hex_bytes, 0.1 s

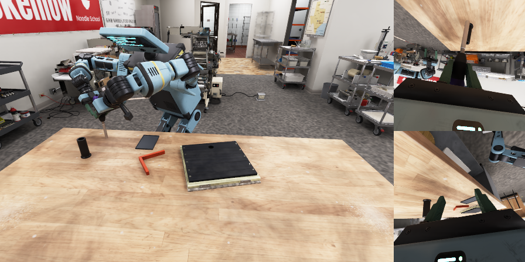R -601 480 1148, 51 79 -35, 57 0 82, 70. L -393 332 766, -64 64 43, -56 0 -83, 29. Base. Camera 594, 0 47 88, 100 -1 0

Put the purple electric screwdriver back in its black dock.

8008008008008008005D9800800800800800800FFF8008017A2
